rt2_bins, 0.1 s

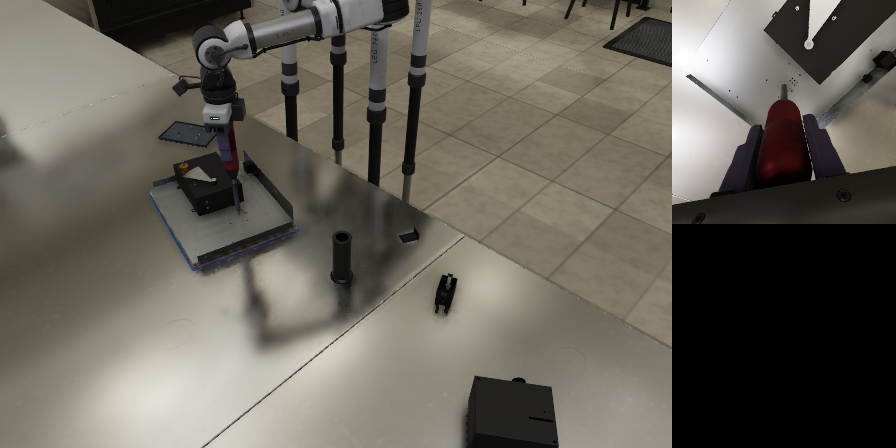R 696 125 199, -1 0 -100, -87 -50 1, 36. Base. Camera 1429 884 856, -64 -42 -64, -55 83 0

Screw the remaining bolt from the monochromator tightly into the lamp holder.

0 128 128 130 128 128 128 255 128 128 128
